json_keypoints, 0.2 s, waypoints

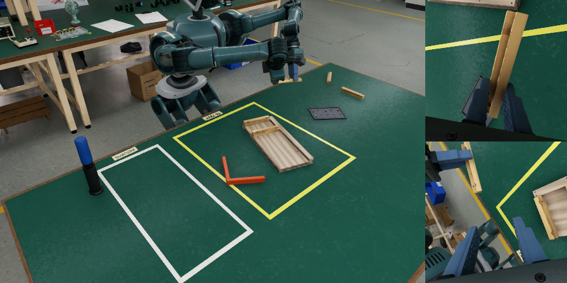R 482 -64 1009, -34 59 -74, 59 -48 -65, 44. L 462 141 916, 40 -32 -86, -75 42 -50, 18. Base. Camera 1057 -1053 1535, -54 59 -60, 75 67 -1
{"right": {"points": [523.3, -134.2, 1097.0, 463.6, -48.8, 1029.5, 501.1, -79.0, 988.0]}, "left": {"points": [414.6, 179.0, 1019.6, 447.9, 148.8, 906.8, 476.3, 133.0, 925.6]}, "base": [0.0, 0.0, 0.000]}

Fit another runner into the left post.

{"right": {"points": [523.2, -134.1, 1096.9, 463.6, -48.7, 1029.5, 501.1, -78.8, 988.0]}, "left": {"points": [411.6, 140.4, 1025.1, 462.8, 96.8, 925.2, 477.2, 90.4, 937.4]}}
